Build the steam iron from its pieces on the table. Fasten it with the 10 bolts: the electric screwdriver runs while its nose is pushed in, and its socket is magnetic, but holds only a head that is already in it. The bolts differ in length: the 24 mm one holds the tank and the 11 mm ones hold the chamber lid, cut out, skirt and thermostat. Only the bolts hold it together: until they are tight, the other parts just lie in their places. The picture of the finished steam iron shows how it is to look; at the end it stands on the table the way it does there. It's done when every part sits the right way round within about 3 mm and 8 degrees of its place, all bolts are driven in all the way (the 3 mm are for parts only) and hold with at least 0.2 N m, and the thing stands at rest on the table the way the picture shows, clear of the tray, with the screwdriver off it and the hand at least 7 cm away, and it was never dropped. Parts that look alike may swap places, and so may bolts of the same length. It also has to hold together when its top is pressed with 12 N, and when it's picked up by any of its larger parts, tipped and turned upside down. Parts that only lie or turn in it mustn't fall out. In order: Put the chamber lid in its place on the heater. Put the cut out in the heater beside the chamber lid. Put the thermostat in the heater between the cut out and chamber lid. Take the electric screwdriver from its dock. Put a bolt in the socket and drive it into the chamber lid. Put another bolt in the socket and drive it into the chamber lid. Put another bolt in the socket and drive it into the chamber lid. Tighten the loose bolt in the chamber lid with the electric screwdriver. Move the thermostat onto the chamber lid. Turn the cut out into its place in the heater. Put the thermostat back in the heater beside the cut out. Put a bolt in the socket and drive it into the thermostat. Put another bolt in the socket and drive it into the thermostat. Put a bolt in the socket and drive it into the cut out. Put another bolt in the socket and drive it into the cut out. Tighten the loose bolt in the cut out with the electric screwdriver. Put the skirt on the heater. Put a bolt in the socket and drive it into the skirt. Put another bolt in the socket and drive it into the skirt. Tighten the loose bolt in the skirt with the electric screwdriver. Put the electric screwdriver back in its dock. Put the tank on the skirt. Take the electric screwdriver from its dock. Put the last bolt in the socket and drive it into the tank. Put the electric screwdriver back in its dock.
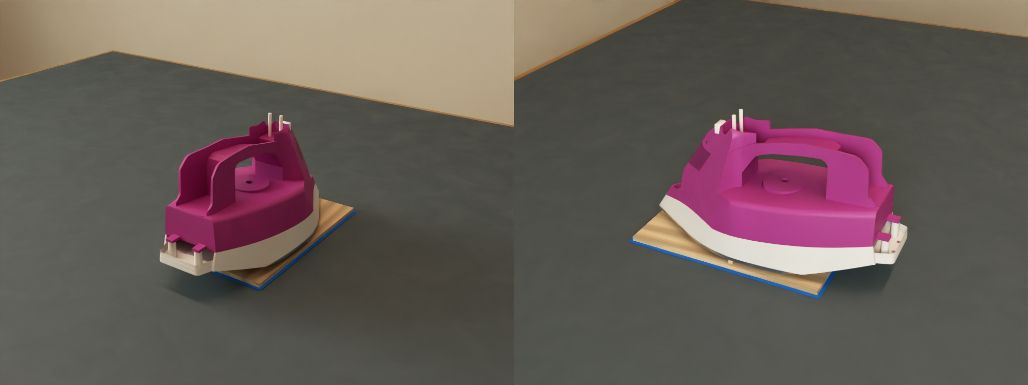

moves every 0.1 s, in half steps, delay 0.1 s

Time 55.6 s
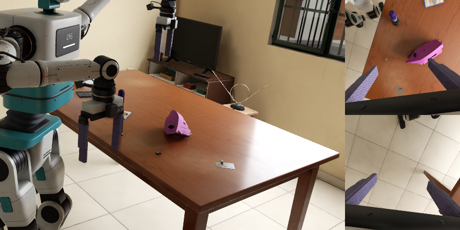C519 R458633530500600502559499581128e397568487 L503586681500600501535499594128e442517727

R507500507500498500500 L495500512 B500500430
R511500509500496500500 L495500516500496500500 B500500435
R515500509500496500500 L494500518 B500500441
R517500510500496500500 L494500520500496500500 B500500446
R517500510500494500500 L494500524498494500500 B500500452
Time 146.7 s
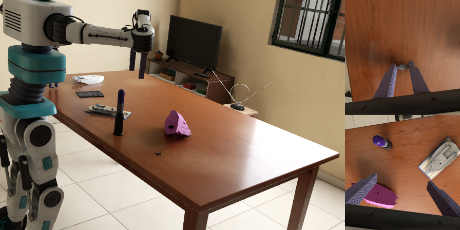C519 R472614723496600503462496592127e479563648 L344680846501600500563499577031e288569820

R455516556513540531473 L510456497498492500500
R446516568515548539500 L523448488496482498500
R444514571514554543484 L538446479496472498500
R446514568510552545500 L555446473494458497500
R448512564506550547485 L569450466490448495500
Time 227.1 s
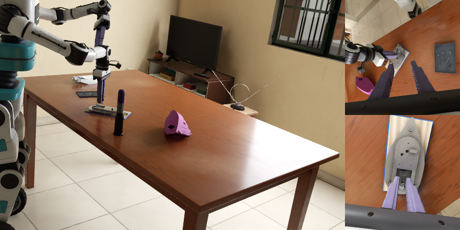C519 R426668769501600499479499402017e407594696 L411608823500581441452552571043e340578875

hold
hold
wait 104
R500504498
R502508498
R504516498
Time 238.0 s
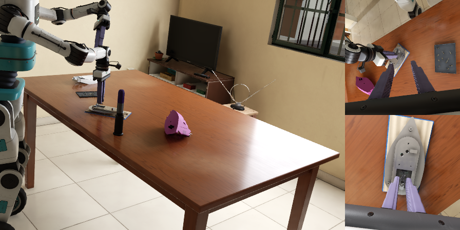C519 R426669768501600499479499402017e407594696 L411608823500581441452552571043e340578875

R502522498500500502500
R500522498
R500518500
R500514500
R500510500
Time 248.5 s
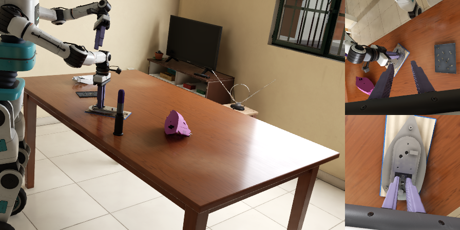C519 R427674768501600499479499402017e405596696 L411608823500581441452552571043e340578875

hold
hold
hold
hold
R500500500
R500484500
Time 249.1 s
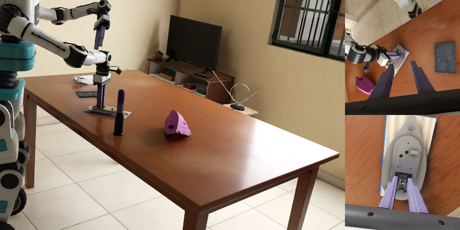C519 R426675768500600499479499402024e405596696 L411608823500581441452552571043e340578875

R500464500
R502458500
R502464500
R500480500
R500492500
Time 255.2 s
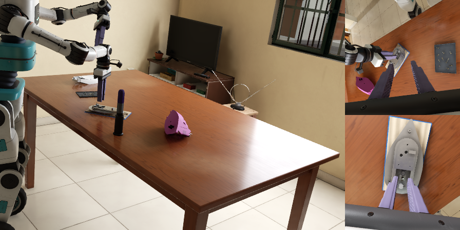C519 R427666768500600499480499402024e407593695 L411608823500581441453552571043e340578876

R513480467494460497500 L484540505508528479500
R516474457492446497505 L477552508510538473488
R521466446490438495500 L473560510515546469500
R521464440490432497505 L473566510515552467494
R519464439488430497500 L471568510515558467500
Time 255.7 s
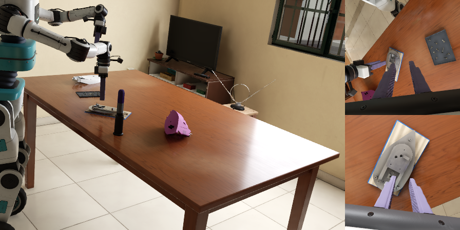C519 R430660758505600494520493402034e410587688 L406620824501585448487552585034e334581877

R519464439486430499506 L471568512515560467496
R521464438484430499500 L473564512517560469500
R525464438484430501505 L475560512517560471496
R527466438482430500500 L479554510514560473500
R527464438482430502505 L483552511514560477495
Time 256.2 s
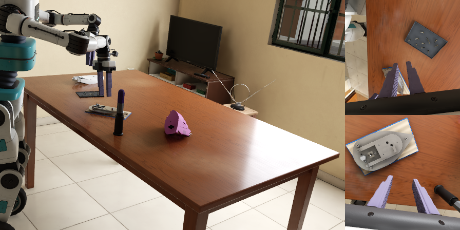C519 R435650741514598488576482437050e411578676 L399637827502592460549534580020e326584878

R526462436480428502500 L485550511514560479500
R526464434478428502505 L487550511514562481496
R526466436476430502500 L487548513514564481500
R525466438476434504503 L485548511514564483500
R523466440476434504500 L487546511511566485500e502504498
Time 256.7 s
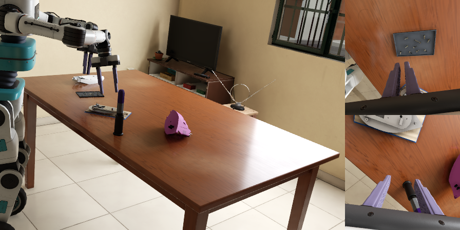C519 R442641723523595481597477502060e410568664 L394651830500596471590512541011e324586878

R523466438474436504500 L489544513511568487497
R521466438473436506500 L491542515513572487506
R521468440473440506500 L491542513513572489500
R521470446473446506500 L493540511511568493500
R518476453478454504500 L493536511508564495500
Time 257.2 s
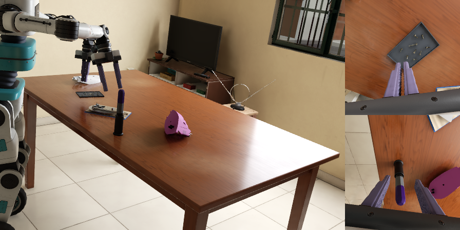C519 R448631706533591476578488562063e405561652 L390664833497598483597499477007e326589877

R513484467484468503500 L495532512506558497500
R506492480490482501500 L495526510506546499500
L499516508504532498500
L500510504502520498500
hold
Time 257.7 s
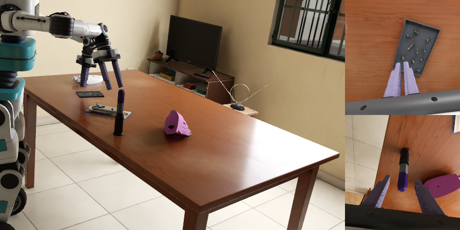C519 R451627698538589474559499581063e402558647 L389671836493599491576499435007e328591875

hold
hold
hold
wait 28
R502504498
R511518493
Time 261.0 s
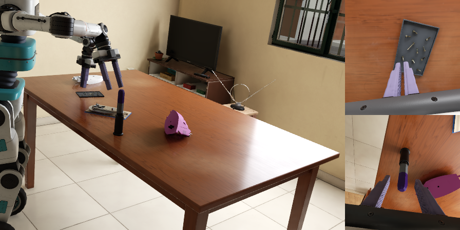C519 R451627699537589473559499580063e402558647 L389672836493599492573499432007e328591875

R519532488500500502500
R525540484
R525542486500498500500
R521538490
R515532491
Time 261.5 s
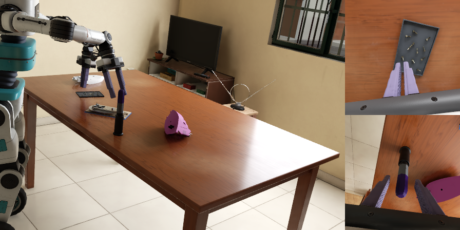C519 R457637695537589473559500581063e402561647 L389672836494599492573499432007e328591875

R513528491
R511528491
R511528491
R511528493
R511526491
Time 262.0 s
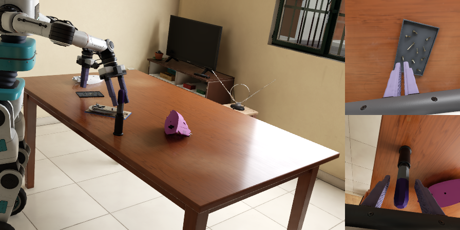C519 R460645693537589474559499581063e402565647 L389672836494599492573499432007e328591875

R509520493500500500487
R505512494
R502506498
hold
hold
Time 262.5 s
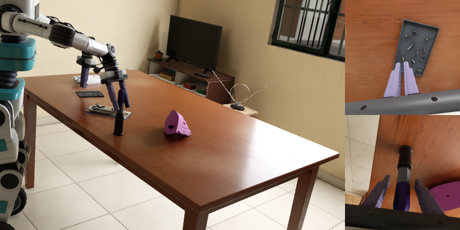C519 R462649691537589474559500581057e402567647 L389672836493599492573499432007e328591875

R500500500500500500471
hold
hold
hold
R500500500500500500490
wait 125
L500504498
L502514498
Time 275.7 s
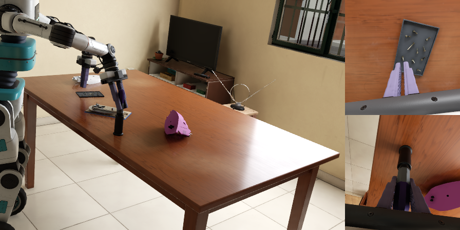C519 R462649692537589474559499581029e402567647 L389672836493599492573499432007e328591875

L502524498500498500500
L502532496
L500532496500498500500
L498526498500498500500
L498518500
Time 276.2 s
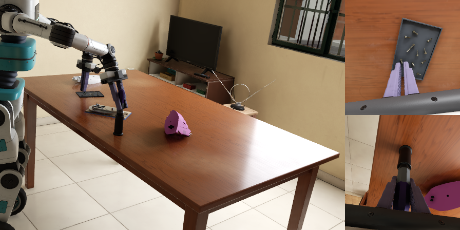C519 R462649692537589474559499581029e402567647 L389678835493599492574499433007e329594874

L500512500
hold
hold
L500502500500500500493
hold
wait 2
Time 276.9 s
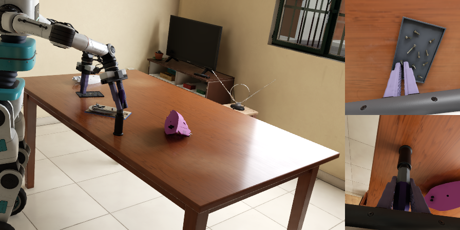C519 R462649692537589474559499581029e402567647 L389681835494599492575499433007e329595874

hold
hold
hold
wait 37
R500496500 L500498500
R500486500e500486500 L500492500
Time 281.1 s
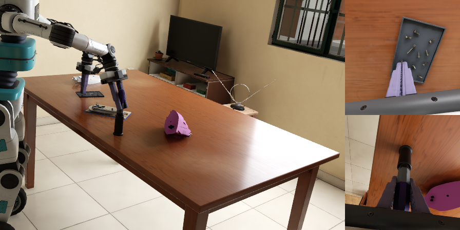C519 R462649692537589474559499581029e402567647 L389681835494599492575499433002e329595874

R500468500 L502480498500500496500
R500444502 L507468491501500490500
R502426500 L516464477502504478500
R502414500 L525466462505506464500
R497412506500496500500 L530470450508508455500
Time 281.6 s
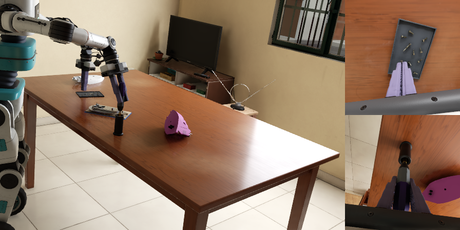C519 R462638691537589474559499581029e402562646 L391675833502600493574494433002e327593875

R490422519502488502500 L535474449510510451500
R485438535506476503500 L534476451512512451500
R477458552508466505500 L534478453514514451500
R470472568510456505500 L532476455518516451500
R465478583512450505500 L528474460520518454500
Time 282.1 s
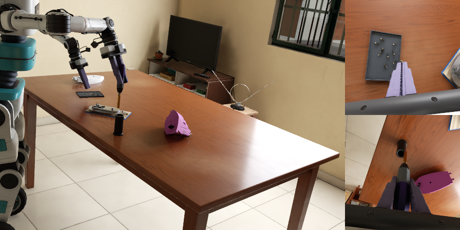C519 R459620698539591484545497590029e399555643 L400668820545590500558471424002e321595875

R460480589512448503500 L527472466522520456500
R456482591510450501500e503492506 L527472468524522454500
R456482591508454501500 L525472470524522452500e487528487
R458480591506458501500 L520468474526524454500
R458482593506464499500 L518468479526524456500
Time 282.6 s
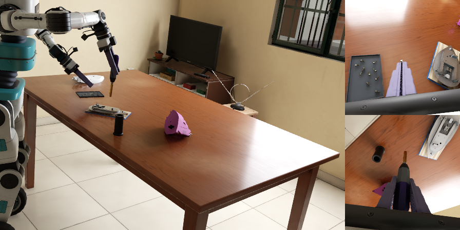C519 R448615722538592510500489599029e400553644 L407661810578562504528469409002e318603871

R456484591504468498500 L515470483524524456500
R456486589502470498500e522486548 L511468485522524456500
R460484591502472496500 L509468489522524456500
R462484591502476496500 L507468491522522458500
R462482589500480496500 L505470492519520462500
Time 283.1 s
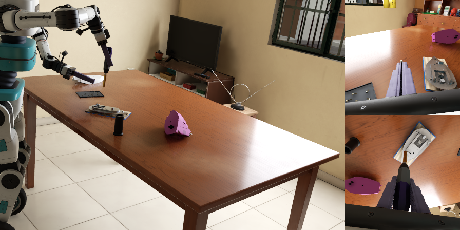C519 R437611747535591524469487594029e406551657 L411653806597525494497485401002e313606870

R462482587498480496500 L505474494515516467500
R462484587499482494500 L502484496510512475500
R462486587499484494500 L500490496505506484500
R463486583498486496500
R465486581498488496500
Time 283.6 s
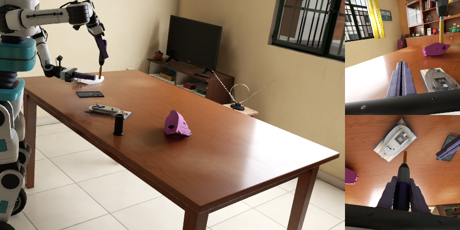C519 R427607771534590529452490587029e411547678 L412648804598500482482500402002e312607870

R465488585497488494500
R464488591497488494500e488480593
R464488591497488494500
R465490583497490494500 L500500500
R472498568496492496500
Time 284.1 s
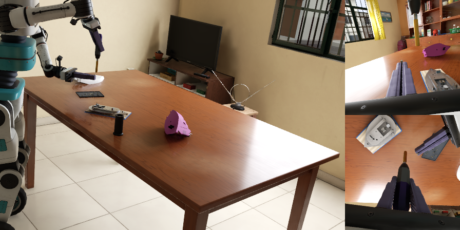C519 R418604795535589529443496582029e409543703 L412647804598500483483500402002e312606870

R480504548498494496500
R490508525500496498500
R497506510
R502502502
R500500500
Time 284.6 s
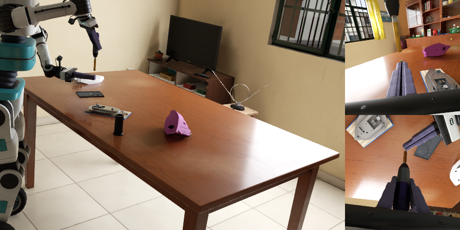C519 R413605807536589529439499579029e405543715 L412647804598500483483500402002e312606870

hold
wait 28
L500498500500500500509
L500490500
L500482500
L500478502
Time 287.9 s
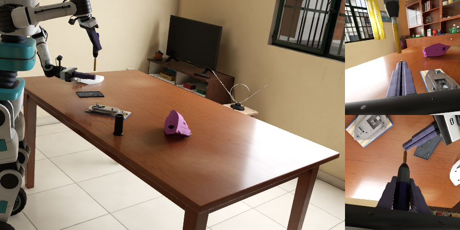C519 R413605807536589529439499579029e405544715 L412647804598500483483500402002e312606870

L502478502
L502480500
L502484500500500500509
L500486500
L500486500500500496500
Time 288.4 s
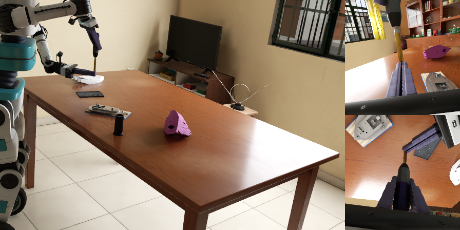C519 R413605807536589529439499579029e405543715 L413642805598501483483500402003e311603872

L500490500500500496509
hold
hold
L498496500
hold
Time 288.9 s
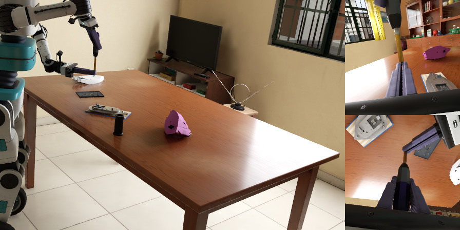C519 R413604807536589529439499579029e405543715 L413641805598501483483501402003e311603872

hold
hold
hold
hold
hold
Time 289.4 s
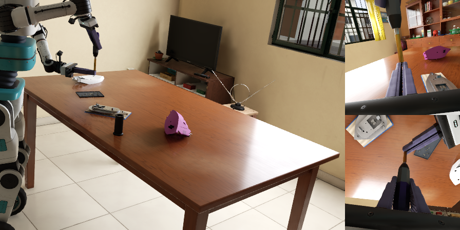C519 R413604807536589529439499579029e405543715 L412641805598500483483501402003e311603872

L500496500500500498490
L500494500
L502492500
L502488500
L502486502
L500488502
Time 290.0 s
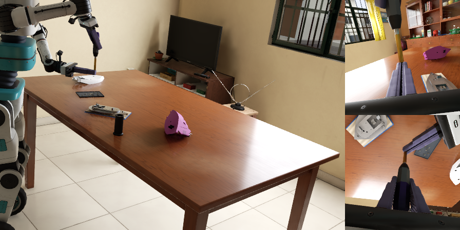C519 R413604807536589529439499579029e405543715 L412640805598501483483501402002e311602872

hold
L498494502
hold
hold
L498498500
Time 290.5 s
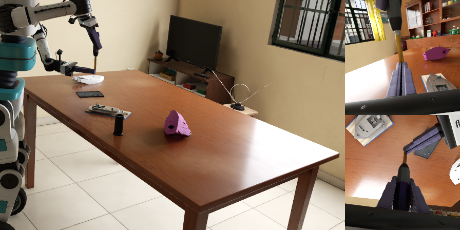C519 R413604807537588529439499579029e405543714 L412639805598500482482501402001e310602872

L496504498
L496510496
hold
hold
hold
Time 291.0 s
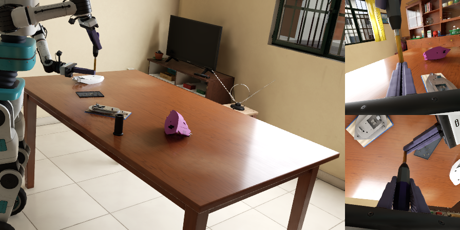C519 R413605807536589529439499579029e405543715 L412640805599500483483501401002e310603872

L498500498
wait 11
L500500500500500500514
L500500500500500500509
hold
hold
hold
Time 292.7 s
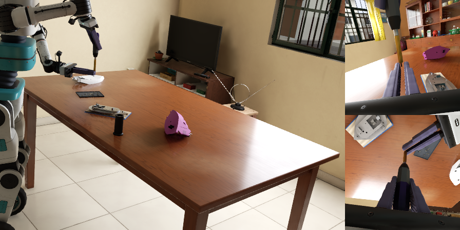C519 R413605807536589529439499579029e405544715 L412641804598500483483501402016e310603872

hold
hold
R500498500
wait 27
R500496500 L498500500
R500492500 L494500501
R502488500 L488504501
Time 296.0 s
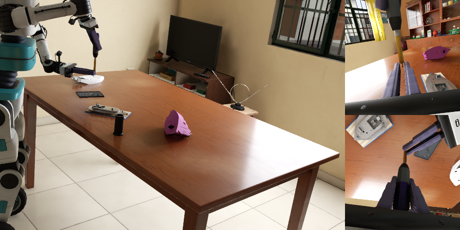C519 R413605807536589528439499579029e405544715 L411641805599500483483501401011e310603872

R500482500 L484506503498502500500
R500482498 L488510503496502502500
R501488494502498502500 L506514503491500507500
R507502485503498506500 L524520500485498515503
R515520469507496513500 L538522499478494522500e524508498
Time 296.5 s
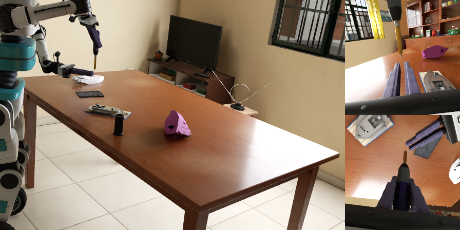C519 R414602806535589529438499579029e405542713 L409643805598502482482497402011e309602872

R522534456510494519500 L542526504472488528500
R527544446512494523500 L531528511469484535500
R531550438510494521500 L517530517466482541495
R534554433507496517500 L504532520468480545500
R536554431503498510500 L494532522470478546500
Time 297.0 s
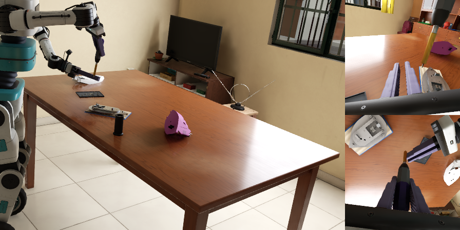C519 R420612794519590539436481575029e412554693 L418650807596526490499468405014e314603872

R536550431 L486532523470478546500
R538546431497502494500 L480532524472478546500
R544548428489504485500 L475532528474478546500
R544550428488506479500 L472532526476476548500
R537548439488506479500 L470532527478476550500
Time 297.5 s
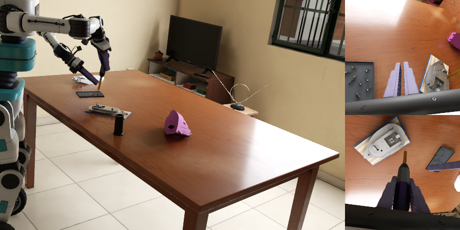C519 R431626775520590538436483575029e412562675 L414659813578562496535451420008e318597875

R528542454488506481500 L468532527478476550500
R519536469491506487500 L463530529480474550500
R509530485495504492500 L459528529481472553500
R505520492 L457528528483470555500
R498510498 L455528528483470557500e535492495
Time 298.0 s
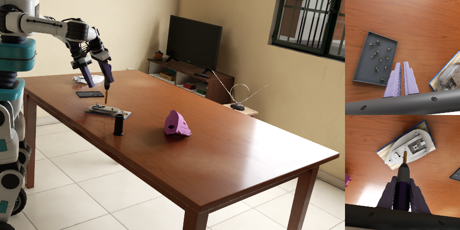C519 R438638763535589528439499579029e412565671 L404667821543590496573463442008e324591876

R498504500 L456526526485472555500
L462520523490478547500
L473514514493484534500
L483506509496490520500
hold
